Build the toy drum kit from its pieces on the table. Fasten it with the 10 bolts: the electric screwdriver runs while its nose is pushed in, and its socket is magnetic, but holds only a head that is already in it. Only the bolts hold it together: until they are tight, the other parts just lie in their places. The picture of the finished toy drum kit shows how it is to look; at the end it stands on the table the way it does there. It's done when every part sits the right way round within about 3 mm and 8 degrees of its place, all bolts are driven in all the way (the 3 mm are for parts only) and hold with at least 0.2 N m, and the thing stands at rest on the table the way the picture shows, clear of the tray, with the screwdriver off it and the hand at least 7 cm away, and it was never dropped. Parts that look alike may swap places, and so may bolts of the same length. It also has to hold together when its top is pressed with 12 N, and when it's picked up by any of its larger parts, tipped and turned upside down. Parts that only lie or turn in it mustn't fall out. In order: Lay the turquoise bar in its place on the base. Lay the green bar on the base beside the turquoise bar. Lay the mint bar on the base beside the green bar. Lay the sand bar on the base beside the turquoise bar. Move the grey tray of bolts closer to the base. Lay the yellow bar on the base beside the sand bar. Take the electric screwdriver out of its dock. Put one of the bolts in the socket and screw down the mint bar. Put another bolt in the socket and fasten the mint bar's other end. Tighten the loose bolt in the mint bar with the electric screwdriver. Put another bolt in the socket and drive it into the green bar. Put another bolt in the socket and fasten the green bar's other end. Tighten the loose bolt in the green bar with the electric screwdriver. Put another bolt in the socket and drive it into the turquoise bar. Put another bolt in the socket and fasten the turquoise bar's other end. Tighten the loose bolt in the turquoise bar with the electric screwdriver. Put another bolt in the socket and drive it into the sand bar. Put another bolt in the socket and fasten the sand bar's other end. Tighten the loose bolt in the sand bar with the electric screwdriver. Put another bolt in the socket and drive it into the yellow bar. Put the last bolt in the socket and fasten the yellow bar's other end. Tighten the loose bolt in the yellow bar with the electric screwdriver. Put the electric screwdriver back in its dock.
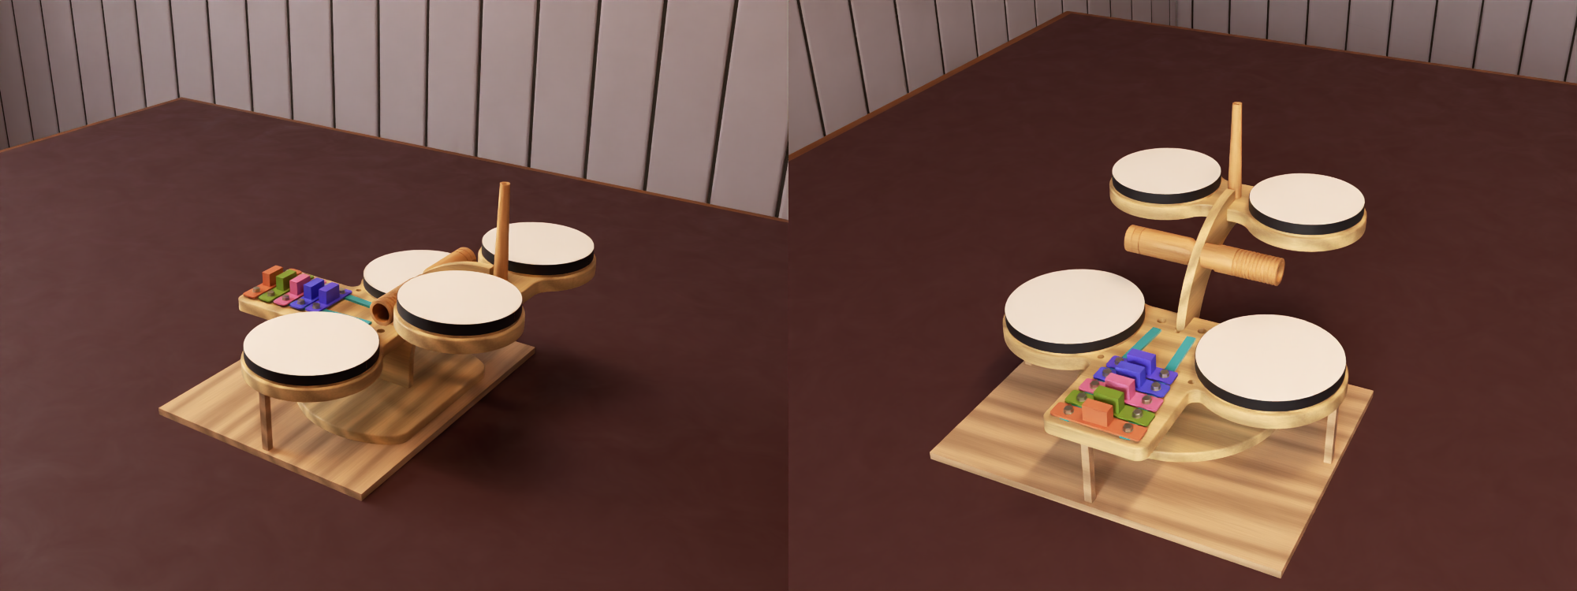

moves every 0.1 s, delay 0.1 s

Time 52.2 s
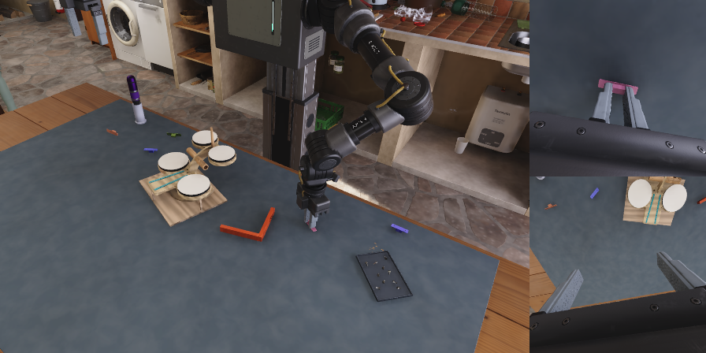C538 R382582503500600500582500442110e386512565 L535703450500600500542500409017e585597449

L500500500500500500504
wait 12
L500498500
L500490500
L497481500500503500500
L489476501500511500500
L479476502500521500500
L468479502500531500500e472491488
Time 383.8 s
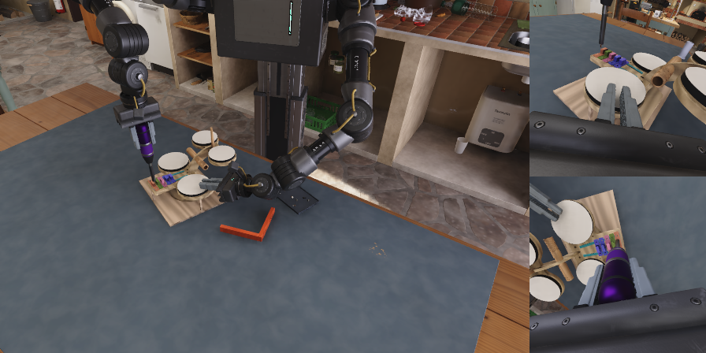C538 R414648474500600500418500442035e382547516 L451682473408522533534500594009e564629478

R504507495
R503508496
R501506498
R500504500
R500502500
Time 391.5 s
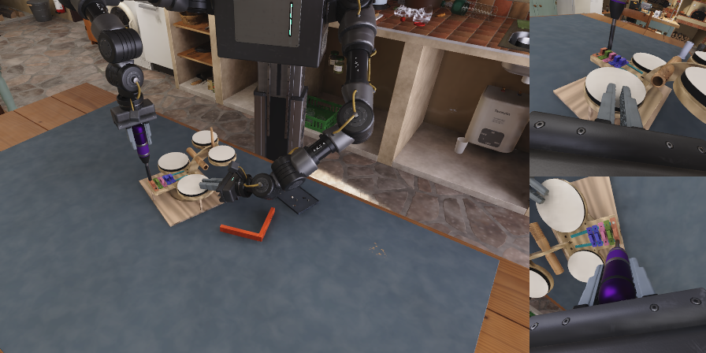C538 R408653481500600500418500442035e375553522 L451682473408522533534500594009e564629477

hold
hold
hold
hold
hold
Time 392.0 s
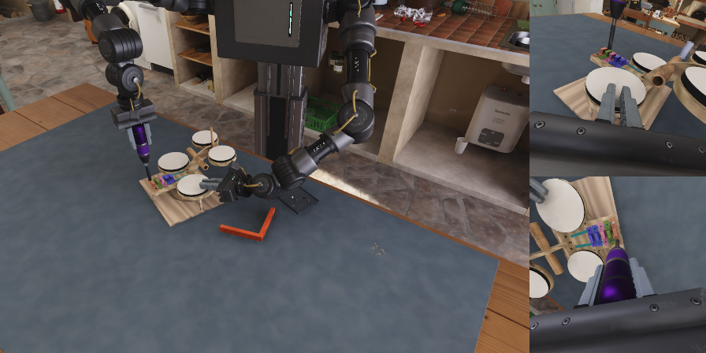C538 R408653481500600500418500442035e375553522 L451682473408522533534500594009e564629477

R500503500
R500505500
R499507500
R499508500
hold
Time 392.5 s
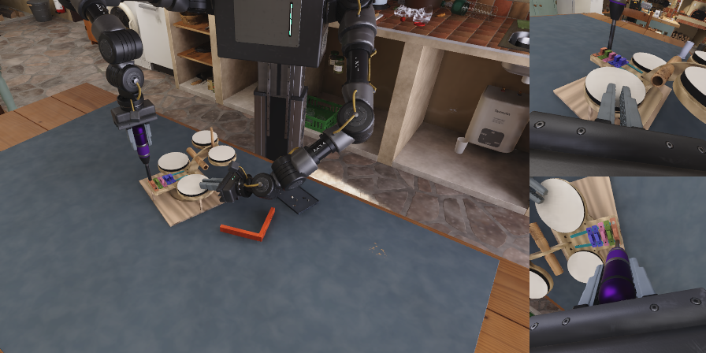C538 R408654481500600500418500442035e374553522 L451682473408522533534500594009e564629477

R499505500
hold
hold
hold
hold
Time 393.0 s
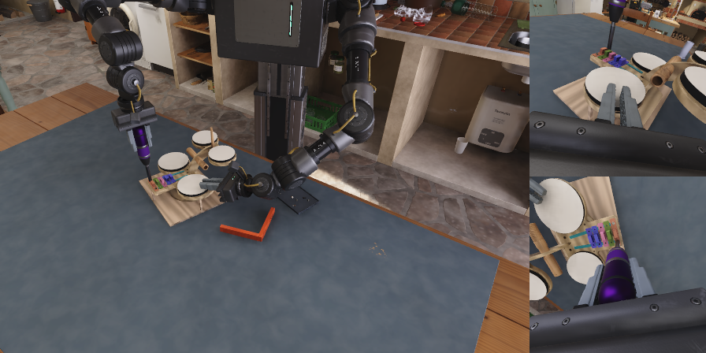C538 R408654481500600500418500442035e374554522 L451682473408522533534500594009e564629477

hold
hold
hold
hold
hold
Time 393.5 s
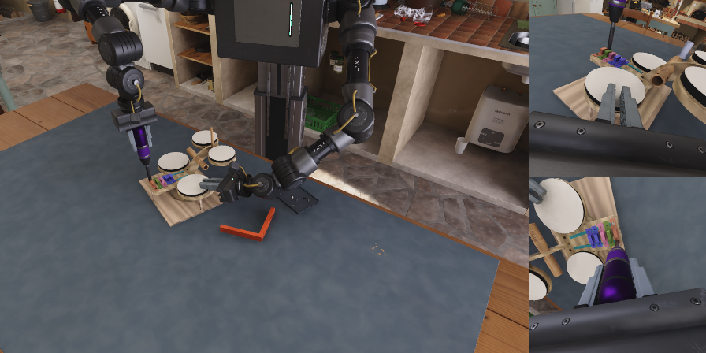C538 R408655481500600500418500442035e374554522 L451682473408522533534500594009e564629477

hold
hold
hold
hold
hold
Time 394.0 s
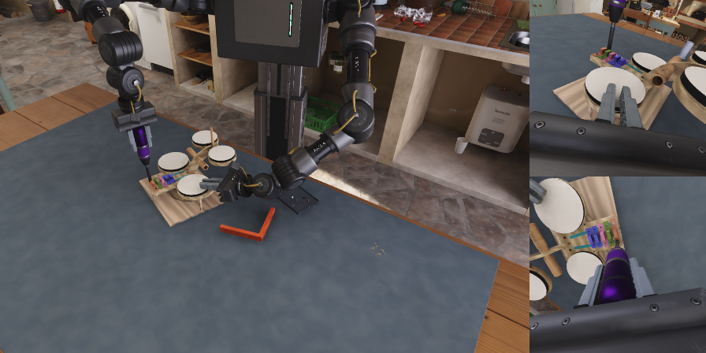C538 R408655481500600500418500442035e374554522 L451682473408522533534500594009e564629477

hold
hold
hold
hold
hold
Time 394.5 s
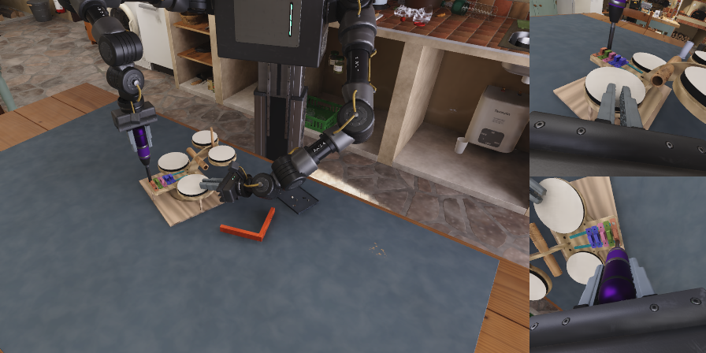C538 R408655481500600500419500442035e375554522 L451682473408522533534500594009e564629477

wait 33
R499502500
R499499500
R499496501
R499493501
R500489501
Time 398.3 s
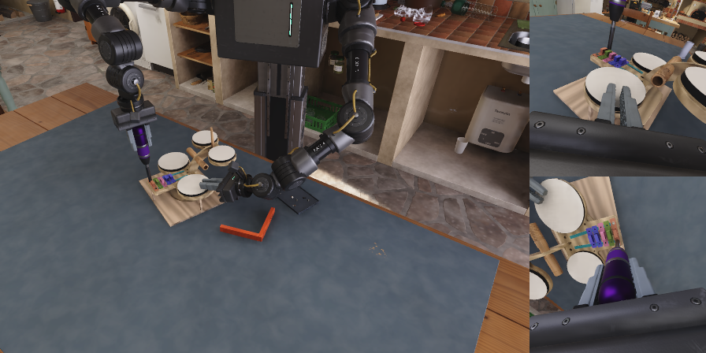C538 R408654481501600499418500442035e374554522 L451682473408522533534500594009e564629477

R500481501
R504479501500501500500 L503500500
R510484499500507500500 L509494497
R516490497500514500500 L516489495502499497500
R520493496500518500500 L523488495506498492500
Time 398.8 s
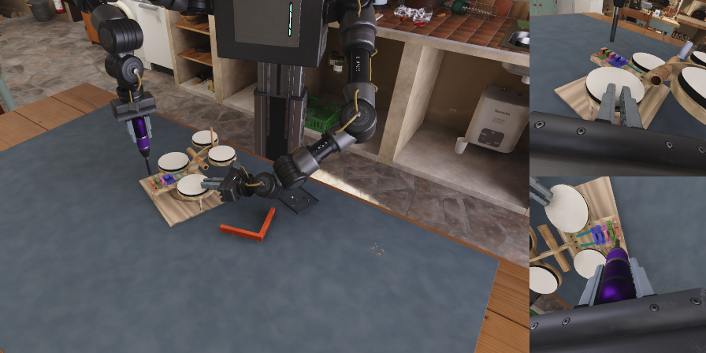C538 R410647481500600500415500448035e375550523 L453681472408523533534500594009e566629477

R522492497500520500500 L529492499512495486500
R523492498500521500500 L532499504518491478500
R524492498500521500500 L535506508524487472500
R523493497500521500500e515496487 L535509509525484469500
R523494496500521500500 L536510508525481468500
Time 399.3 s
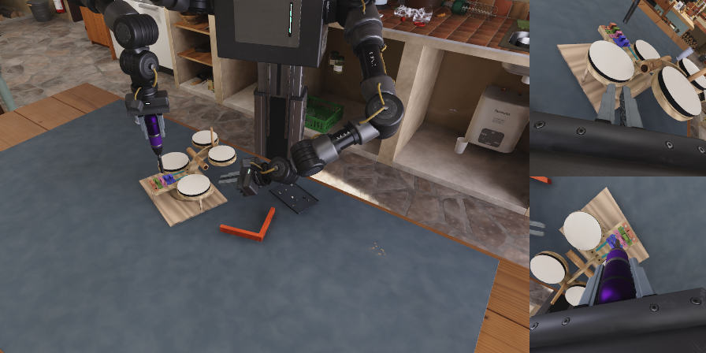C538 R423643479500600500401500484035e381548517 L470681474417548529508459591009e583620473

R522493496500520500500 L536510508523479469500
R522493497500520500500 L537511509521476469500
R522491497500521500500 L536509508519474470500
R523492498500521500500 L536509508518472471500
R523492497500521500500 L536509507516469471500
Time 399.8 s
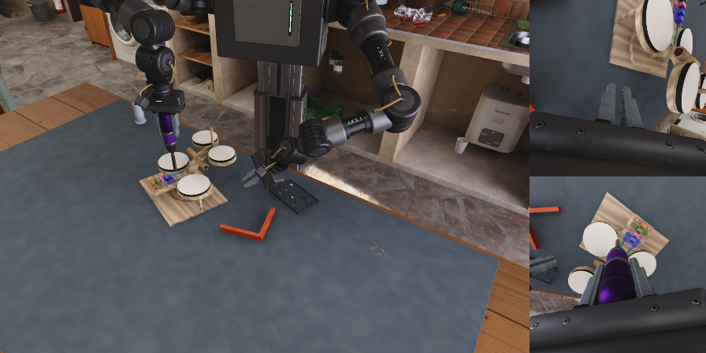C538 R434640477500600500402500521035e388548511 L489686478440577521446442561009e590615471

R524492497500521500500 L536509507513468472500
R523492497500521500500e519490491 L536508508510467473500
R522492497500521500500e521484492 L537507509508465474500
R522491497499521500500 L537507509506463474500
R522492497499520500500 L537507508504463475500e479488489
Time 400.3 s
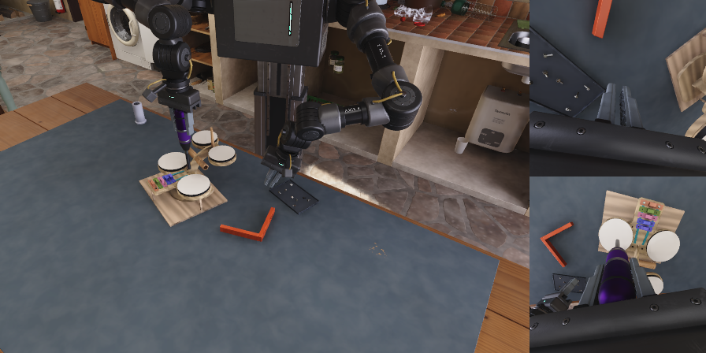C538 R445636475500600500416500555035e398543506 L507690481471595509405471506009e587611469

R521494497500519500500 L536508508501463477500e473478484
R517498497500517500500 L533509506498466480500e469472483
R512503498500512500500 L525512504498475485500e473481489
R507509500500507500500 L516517503499484490500
R503512501500503500500 L508520502499492495500
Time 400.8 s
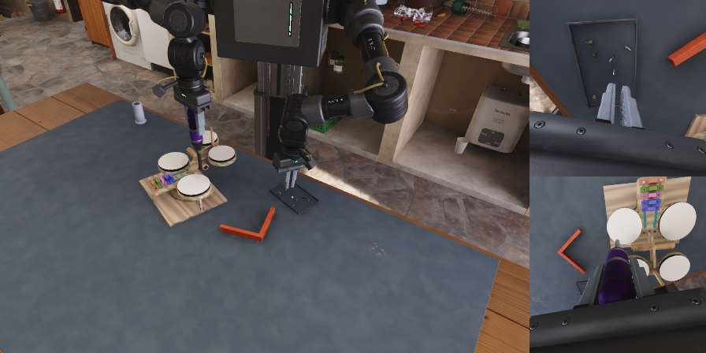C538 R453637474500600500432500574035e404545503 L522695484498600500410498457009e576604463

R501511501 L503518502
R500506501 L501511501
R500502501500500500500
hold
hold
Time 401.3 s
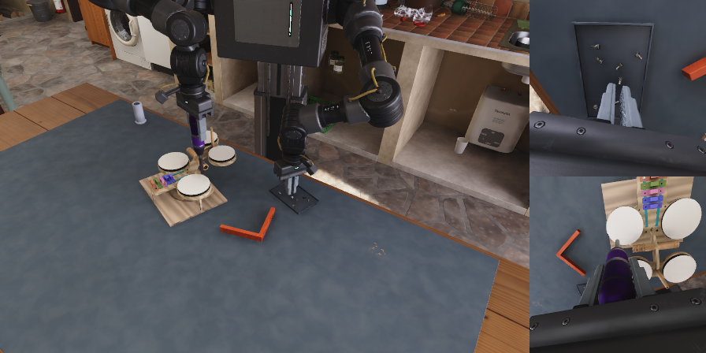C538 R453641475500600500433500574035e404548502 L522700484499600500411499455009e575607465

hold
R500498500
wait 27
L500502500
L500506499
L500509499
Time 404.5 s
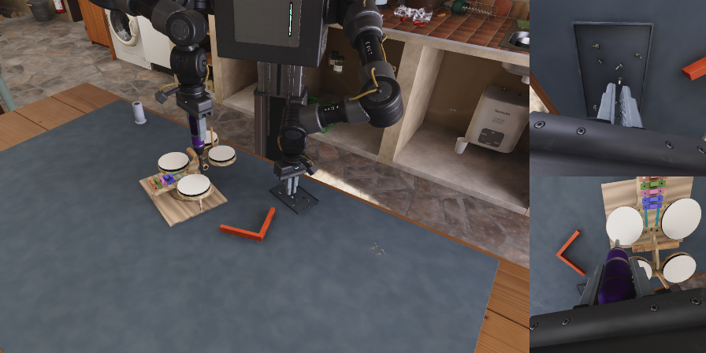C538 R453640475500600500433500574035e404548502 L522701484499600500411499455009e575608465

L500509499
L500506500
hold
L500501501500500500497
hold
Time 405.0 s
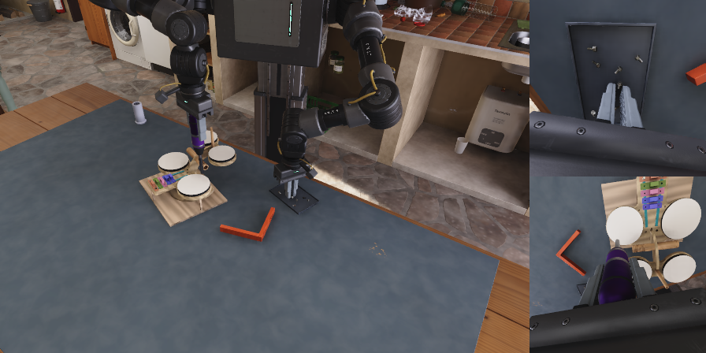C538 R453640475500600500433500574035e404548502 L522704484500600500411499455009e575609466

hold
L499501500500500500497
hold
hold
hold
hold
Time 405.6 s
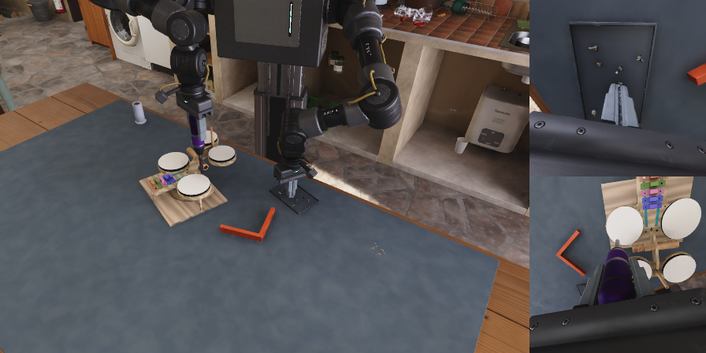C538 R453640475500600500433500574035e404548502 L522704484500600500410500455002e575609466

L500501500500500500507
hold
hold
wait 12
L500499500500500500490
L500491499
